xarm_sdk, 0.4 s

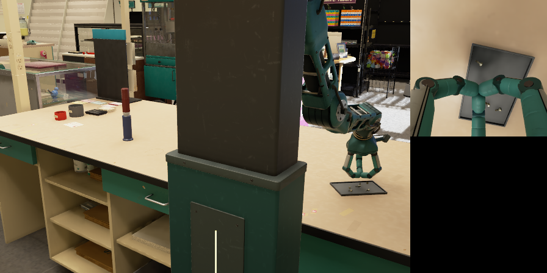R 590 -36 29, 9 -3 -100, -91 -40 -7, 1, tips 0 -8 136, 8 4 136, -9 5 135. Base. Camera -713 -377 543, 77 57 -28, 60 -80 -1
arm.set_servo_cartesian([590.4, -35.8, 29.3, -176.0, -3.7, -66.4])
arm.set_gripper_position(8)
arm.move_thumb(0.0, -8.2, 135.9)
arm.move_index(7.7, 4.4, 135.5)
arm.move_middle(-8.5, 4.9, 135.5)
base.move(0.0, 0.0, 0.0)

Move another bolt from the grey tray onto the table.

arm.set_servo_cartesian([574.6, -15.3, 41.3, -186.8, -13.9, -41.6])
arm.set_gripper_position(0)
arm.move_thumb(0.0, -4.8, 133.9)
arm.move_index(4.7, 2.5, 133.2)
arm.move_middle(-4.5, 1.9, 133.0)
